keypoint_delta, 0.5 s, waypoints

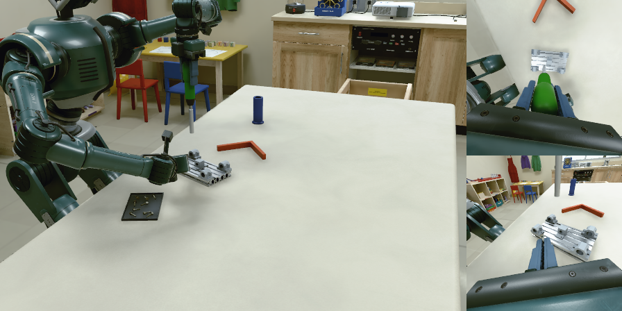R -178 603 1356, 7 32 94, 99 -16 -2, 3. L -134 382 1462, 0 100 1, 62 0 -78, 36. Base. Camera 682, 0 39 92, 100 1 0

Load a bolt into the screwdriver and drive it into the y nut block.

R492513524545459507535466499 L471507441493500506505500491
